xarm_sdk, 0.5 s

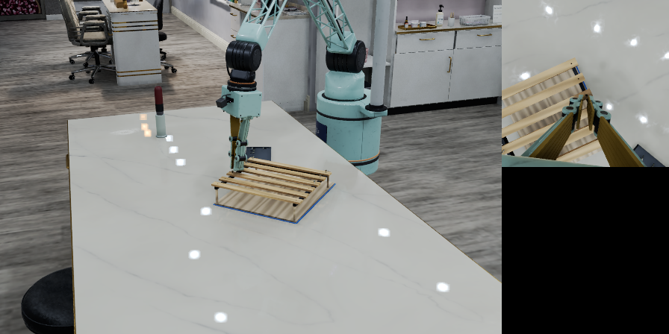R 688 637 99, 9 2 -100, 23 -97 0, 11. Base. Camera 1115 2313 786, -25 -89 -38, -96 28 -1
arm.set_servo_cartesian([687.5, 637.4, 99.3, -179.9, -5.3, 13.2])
arm.set_gripper_position(53)
base.move(0.0, 0.0, 0.0)

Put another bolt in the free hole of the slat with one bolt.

arm.set_servo_cartesian([671.4, 594.9, 162.0, -180.3, 8.9, 8.9])
arm.set_gripper_position(68)
